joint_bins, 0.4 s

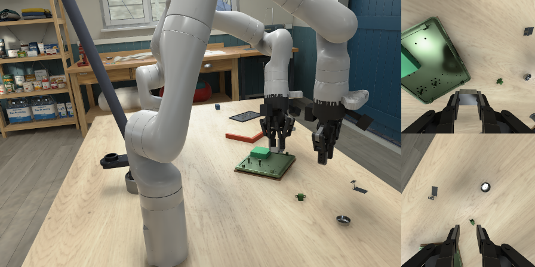R joints 39 29 42 107 -29 53 -33, 478 -240 914, 2 6 -100, -77 -64 -6, 31. L joints 69 50 60 98 -68 72 -8, 426 -43 871, -10 -32 -94, 39 -88 26, 31. Camera 71 -945 1265, 12 93 -34, 99 -16 -7

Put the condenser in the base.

135 132 132 123 136 133 118 92 157 144 148 126 143 121 50 65
